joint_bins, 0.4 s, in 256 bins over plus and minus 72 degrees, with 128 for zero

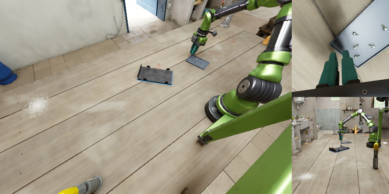R joints 54 45 39 92 -45 64 -97, 422 -203 45, 2 6 -100, -95 31 0, 12. Camera 37 463 531, 43 -28 -85, -55 -84 0

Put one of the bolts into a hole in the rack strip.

125 121 119 134 144 117 167 38
